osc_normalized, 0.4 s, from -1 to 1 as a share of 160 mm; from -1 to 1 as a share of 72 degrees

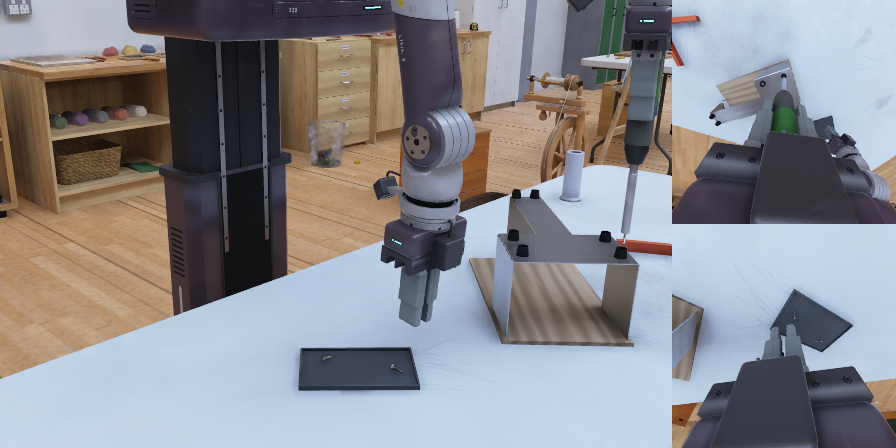R 448 -164 846, -11 3 -99, -6 -100 -2, 9. L 582 109 1082, 3 1 -100, 24 -97 0, 32. Base. Camera 942 -804 1231, -67 67 -32, 71 71 1

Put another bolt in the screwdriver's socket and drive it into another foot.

[0.016, -0.073, -0.259, -0.001, -0.077, 0.128, 0.79, -0.004, -0.001, 0.002, 0.000, 0.000, 0.000, 0.53, 0.000, 0.000, 0.000]
